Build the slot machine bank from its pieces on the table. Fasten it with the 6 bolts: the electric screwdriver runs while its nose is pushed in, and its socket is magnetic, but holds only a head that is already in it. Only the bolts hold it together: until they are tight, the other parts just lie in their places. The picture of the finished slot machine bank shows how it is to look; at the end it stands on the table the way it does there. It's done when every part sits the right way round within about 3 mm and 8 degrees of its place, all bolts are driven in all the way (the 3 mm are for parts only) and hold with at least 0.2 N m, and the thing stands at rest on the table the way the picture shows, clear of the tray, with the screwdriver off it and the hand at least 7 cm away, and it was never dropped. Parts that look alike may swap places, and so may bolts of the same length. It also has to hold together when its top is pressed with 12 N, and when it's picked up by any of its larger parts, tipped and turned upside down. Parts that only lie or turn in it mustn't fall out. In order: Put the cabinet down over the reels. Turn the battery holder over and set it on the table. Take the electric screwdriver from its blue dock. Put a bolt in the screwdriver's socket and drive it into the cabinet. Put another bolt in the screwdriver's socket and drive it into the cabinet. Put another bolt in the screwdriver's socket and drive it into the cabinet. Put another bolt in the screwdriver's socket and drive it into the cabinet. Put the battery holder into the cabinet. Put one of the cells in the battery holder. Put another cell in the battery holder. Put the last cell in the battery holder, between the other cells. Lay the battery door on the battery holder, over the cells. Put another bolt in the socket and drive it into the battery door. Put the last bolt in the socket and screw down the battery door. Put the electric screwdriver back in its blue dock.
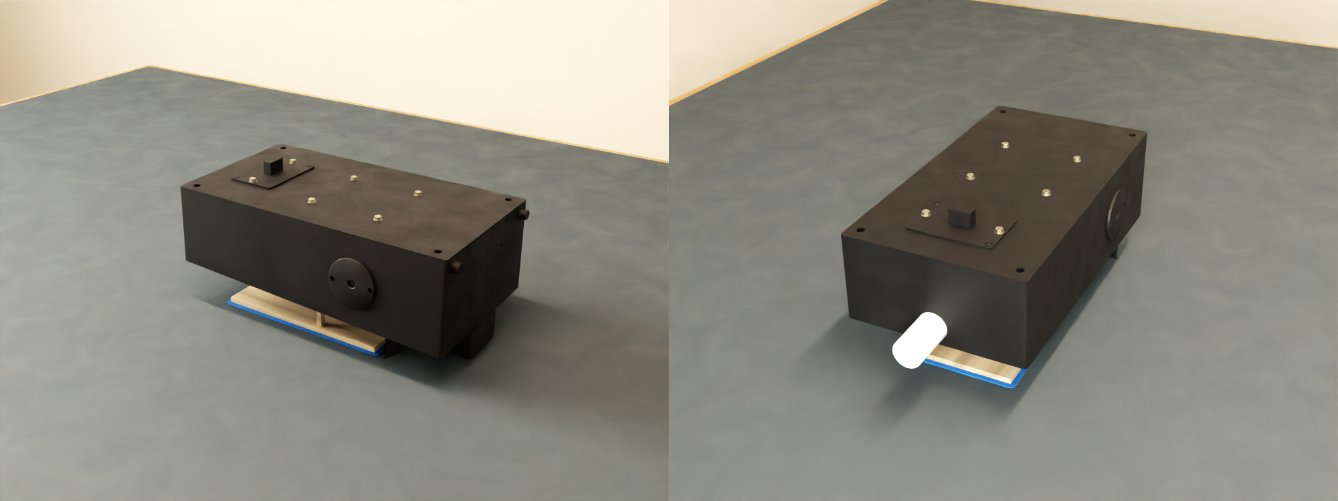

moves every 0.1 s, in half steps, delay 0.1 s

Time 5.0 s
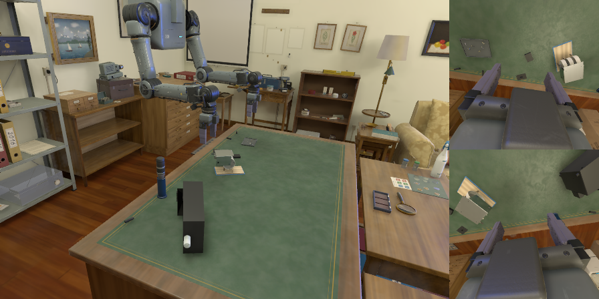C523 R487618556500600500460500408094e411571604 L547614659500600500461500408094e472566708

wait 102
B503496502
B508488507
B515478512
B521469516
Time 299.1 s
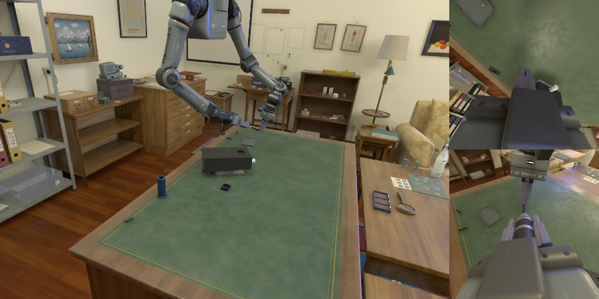C523 R538628651578539550558484420037e437553583 L565643666473596499549513414002e543547721

R503496501498500496500 L497498499
R504496500489496490500 L499498498502500499500
R504498500479490483500 L499500498
R504498500467482475500
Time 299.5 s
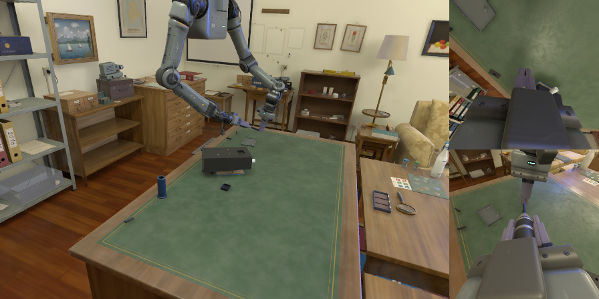C523 R538628651578539549559480422037e437553582 L565643667477597502549513414002e542547722

R504498500459478470500 L497500497
R504498500455476467500
R504498500453474466500
R504498500450474465500 L497498497
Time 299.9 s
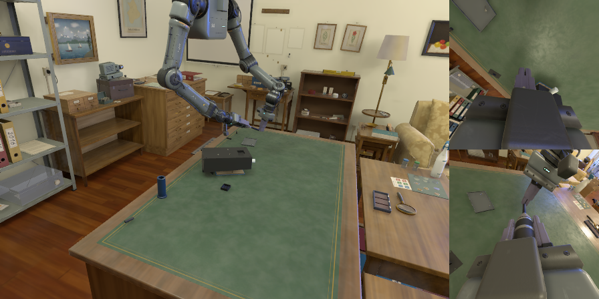C523 R538629651577538550563447443037e440552578 L565643667478597502549513414002e542547722

R504498500453474466500
R504498500453474468500
R505498502459478470500
R505500502472486480500
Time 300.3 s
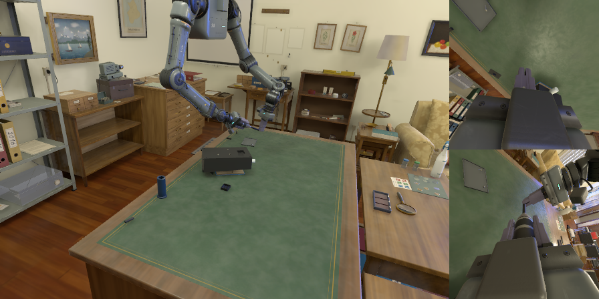C523 R538629650576539552555418481037e444552573 L565643667478597502549513414002e542547722

R503500501486492488500
R504498500502500499500
R504498500514508507500
R505498502519510509500
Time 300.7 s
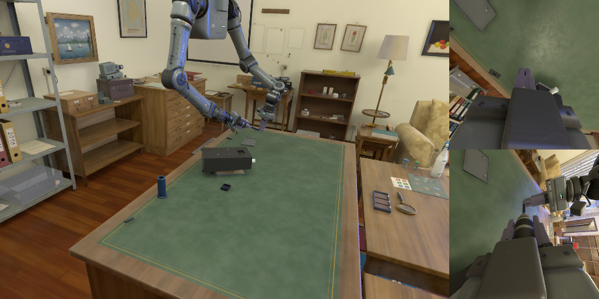C523 R538629650576539552549413494037e446552572 L565643667478597502549513414001e542547722

R504498500520510511500
R504498500520510511500
R504498500519510509500
R503500501519510509500
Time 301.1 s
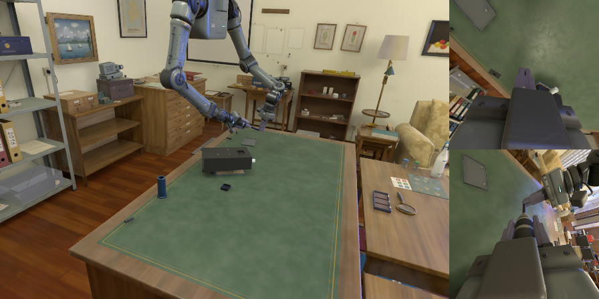C523 R538629650576539552556420479037e444552574 L565642667478597502549513414001e542547722

R504498500517508508500
R505498502505502502500
R505498502493498494500
R503498501486494488500
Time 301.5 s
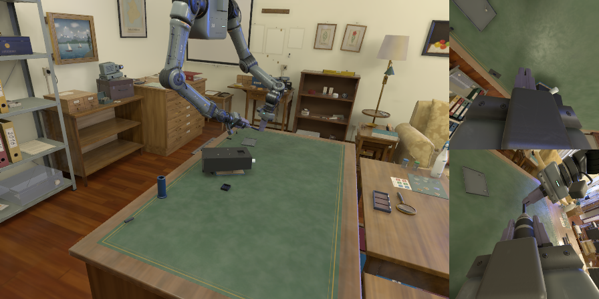C523 R538629650576539552559426469037e443552575 L565643667478597502549513414002e542547722

R503498501484490487500
R504498500484490487500
R504500500486492488500
hold
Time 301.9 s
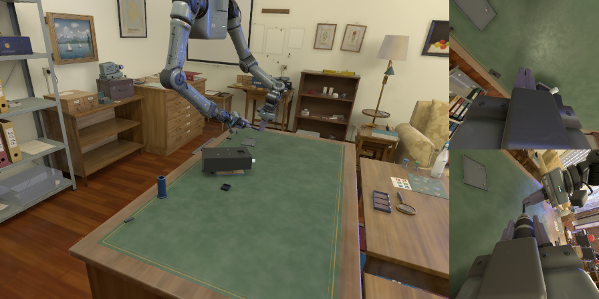C523 R538629650576539552555418482037e444552573 L565643667478597502549513414002e542547722

hold
hold
hold
hold
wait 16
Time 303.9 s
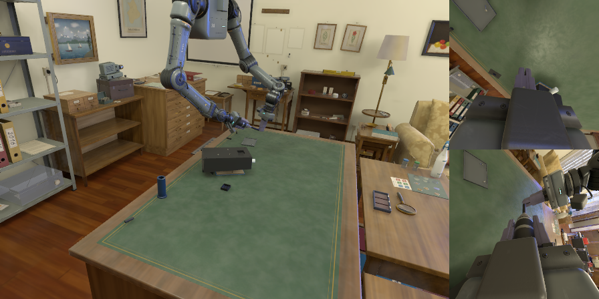C523 R538629650576539552553417485037e445552573 L565643667478597502549513414002e542547722

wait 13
R503498501
hold
hold
hold
L499500498498500501515
L499500498498500501509
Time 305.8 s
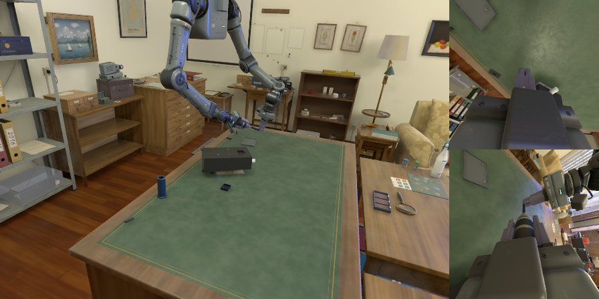C523 R538629650576539552553417485037e445552573 L565642666477597502549513414001e542547722

L499500498500500500500
hold
hold
hold
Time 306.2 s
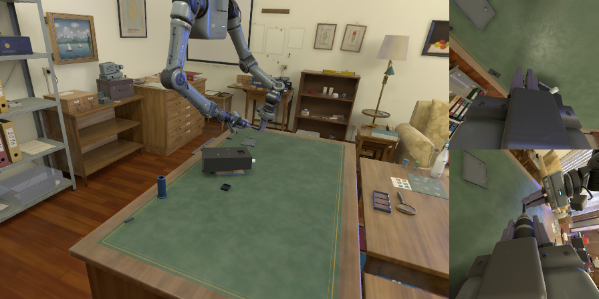C523 R539629650576539552553417485037e445552573 L565643666478597502549513414010e541547722

hold
hold
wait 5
R494496496 L506504504
R487492490 L512508508
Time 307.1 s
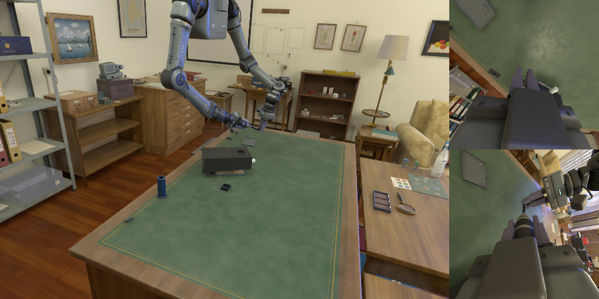C523 R539629650576539552553416485037e445552573 L565643666477597502549513414010e541547722

R484490487 L516508511
R484490489 L515506509
R489494494 L509504507
L503502503
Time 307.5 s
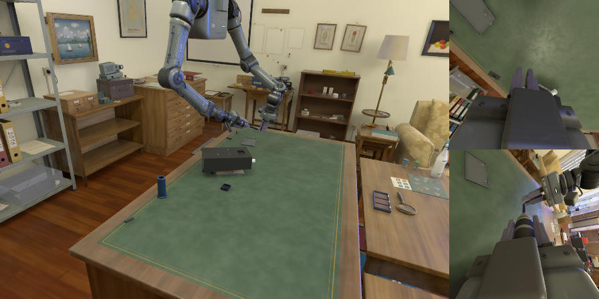C523 R535627648576539552553416485037e442551571 L568644668477597502549513414010e543546722

R500498500
hold
hold
B496501500
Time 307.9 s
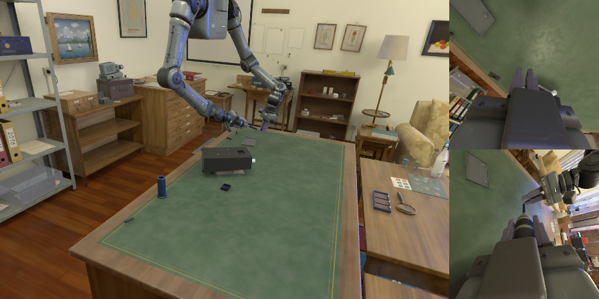C523 R535627648576539552553416485037e441551570 L568644669477597502549513414010e543546722

B484505500
B469510501
B459513501
L495502504 B457513501
